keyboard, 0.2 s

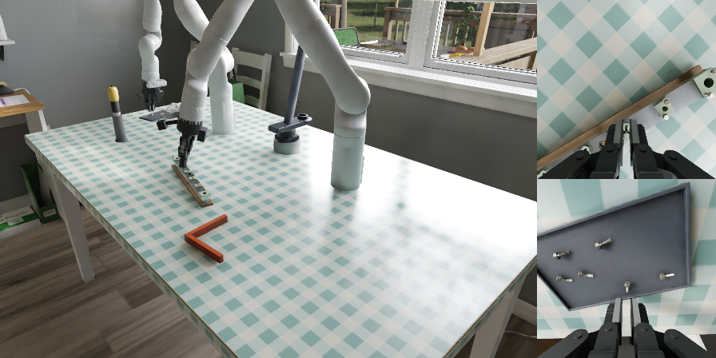R -558 535 1870, -18 96 23, -79 0 -61, 8. L -269 507 1171, -25 97 4, 6 -3 100, 6. Camera 1339, 0 44 90, 100 1 0

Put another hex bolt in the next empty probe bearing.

R> d2 f4 s2 i4 q1 j3 L> f2 x6
